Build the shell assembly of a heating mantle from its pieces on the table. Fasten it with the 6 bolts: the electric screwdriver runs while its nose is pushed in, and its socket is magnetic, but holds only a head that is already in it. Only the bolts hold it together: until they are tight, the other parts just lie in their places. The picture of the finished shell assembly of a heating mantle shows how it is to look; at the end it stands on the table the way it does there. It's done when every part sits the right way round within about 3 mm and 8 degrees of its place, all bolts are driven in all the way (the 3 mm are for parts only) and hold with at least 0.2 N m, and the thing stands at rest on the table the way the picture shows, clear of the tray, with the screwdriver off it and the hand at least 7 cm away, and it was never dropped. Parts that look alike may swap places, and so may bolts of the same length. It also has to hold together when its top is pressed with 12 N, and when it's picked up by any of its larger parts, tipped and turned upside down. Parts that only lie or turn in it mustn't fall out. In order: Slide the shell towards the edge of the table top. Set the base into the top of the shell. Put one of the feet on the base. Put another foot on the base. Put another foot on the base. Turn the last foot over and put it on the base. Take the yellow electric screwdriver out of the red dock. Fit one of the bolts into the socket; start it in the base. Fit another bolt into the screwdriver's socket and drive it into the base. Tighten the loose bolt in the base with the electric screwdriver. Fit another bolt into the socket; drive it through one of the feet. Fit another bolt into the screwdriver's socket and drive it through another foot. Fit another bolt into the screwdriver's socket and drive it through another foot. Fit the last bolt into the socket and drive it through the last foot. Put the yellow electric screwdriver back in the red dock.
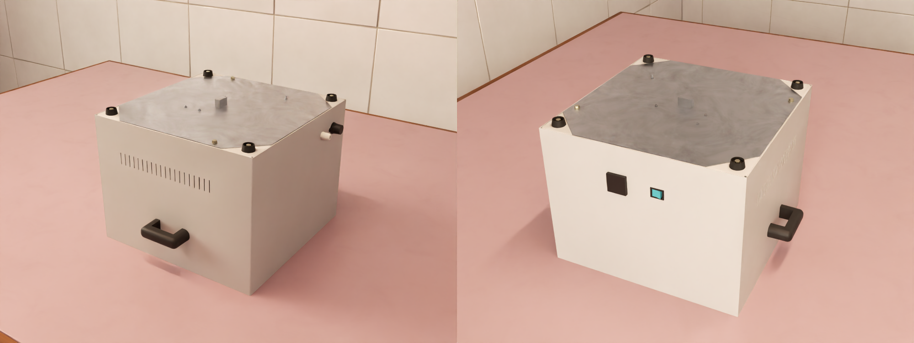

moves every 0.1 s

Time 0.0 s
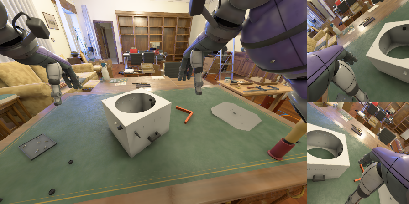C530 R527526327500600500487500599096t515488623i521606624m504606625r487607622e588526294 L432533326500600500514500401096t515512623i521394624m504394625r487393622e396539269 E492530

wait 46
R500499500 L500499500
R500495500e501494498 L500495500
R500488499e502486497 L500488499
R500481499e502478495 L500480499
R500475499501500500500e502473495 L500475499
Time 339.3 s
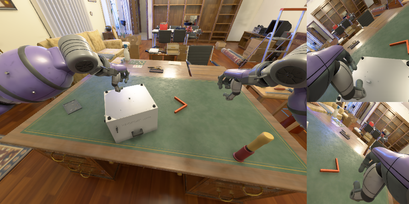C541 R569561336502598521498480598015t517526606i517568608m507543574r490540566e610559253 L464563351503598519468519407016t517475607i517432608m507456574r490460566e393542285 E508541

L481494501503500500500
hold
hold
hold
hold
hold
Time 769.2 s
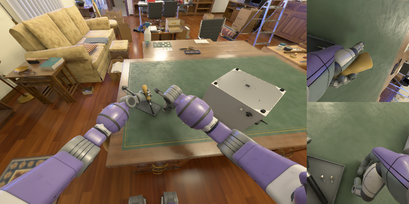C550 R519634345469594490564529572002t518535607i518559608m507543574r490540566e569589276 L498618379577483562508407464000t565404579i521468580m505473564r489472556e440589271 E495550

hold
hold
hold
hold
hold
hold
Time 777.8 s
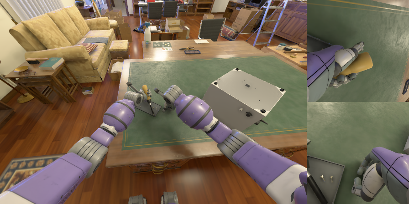C550 R519634345469594490564529572002t518535607i518559608m507543574r490540566e569589276 L497621380572506570533409474000t565404579i521468580m505473563r489472555e446590271 E495550

hold
hold
L500501500499498501500
L500501502498496505500
L500502502497495507500
L502500500
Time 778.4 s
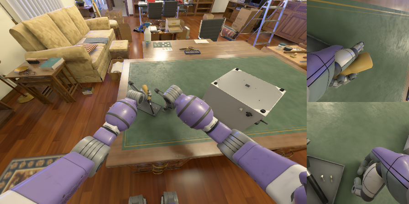C550 R519634345469594490564529572002t518535607i518559608m507543574r490540566e569589276 L497622381568512572539411478000t565404579i521468580m505473563r489472555e448590271 E495550

L502500499499498503500
L501501500498497506500e504497503
L500502501497496507500i500500493
L501501499498497504500
L500501499498497503500
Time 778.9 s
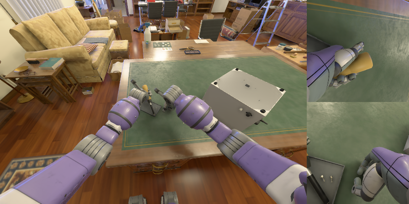C550 R519634345469594490564529572002t518535607i518559608m507543574r490540566e569589276 L497623381565519574547414481000t565404579i520468580m505473563r489472555e450589272 E495550

L499502500497496506500i501500493
L499502501497496507500
L499501499498497505500
L499500498
hold
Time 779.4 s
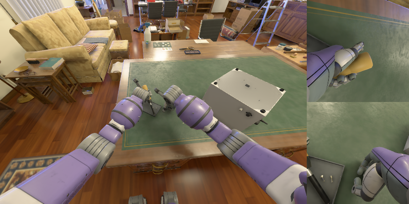C550 R519634345469594490564529572002t518535607i518559608m507543574r490540566e569589276 L496624381559526576554417486000t565404579i521469579m505473563r489472555e453589273 E495550

hold
hold
hold
hold
hold
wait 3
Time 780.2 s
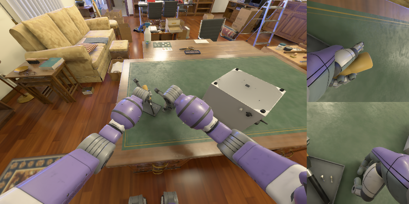C550 R519634345469594490564529572002t518535607i518559608m507543574r490540566e569589276 L496624381560526576554417486000t565404579i520469579m505473563r489472555e453589273 E495550

hold
hold
hold
hold
hold
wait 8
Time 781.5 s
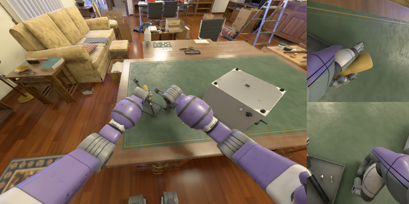C550 R519634345469594490564529572002t518535607i518559608m507543574r490540566e569589276 L496624381560526576554417486000t565404579i520469579m505473563r489472555e453589273 E495550

hold
hold
hold
hold
hold
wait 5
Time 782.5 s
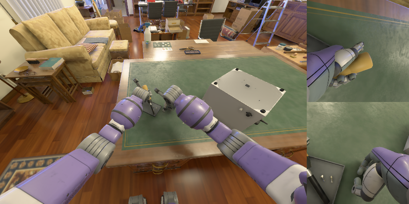C550 R519634345469594490564529572002t518535607i518559608m507543574r490540566e569589276 L496624381560526576554417486000t565404579i520469579m505473563r489472555e453589273 E495550

hold
hold
hold
hold
hold
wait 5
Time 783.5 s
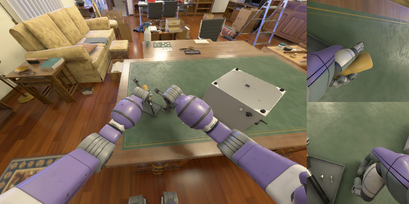C550 R519634345469594490564529572002t518535607i518559608m507543574r490540566e569589276 L496624381560526576554417486000t565404579i520469579m505473563r489472555e453589273 E495550

L501499500501501498500
L501499500502503494500
L499498499503502493500
L499498498
L502498498502502497500
